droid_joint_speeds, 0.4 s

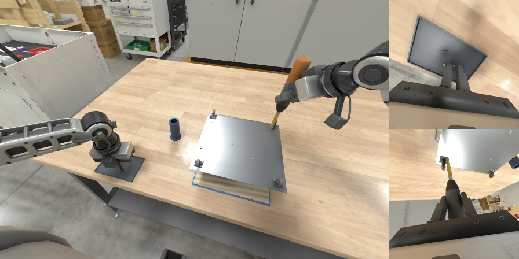R joints 64 42 -54 105 60 -72 22, 557 -128 244, 57 36 -74, -53 85 0, 34. L joints 19 72 -43 117 -116 78 54, 328 339 15, 0 0 -100, 27 -96 0, 11. Torso joints 393. Base. Head 16 46. Camera 118 22 507, 67 19 -72, 27 -96 0

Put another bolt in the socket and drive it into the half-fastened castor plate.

[-0.01, 0.00, 0.00, 0.00, -0.01, 0.01, 0.00, 1.00, -0.02, 0.02, 0.00, 0.02, 0.00, -0.01, 0.01, 0.92, 0.000, 0.000, 0.000, 0.000, 0.00, 0.00]
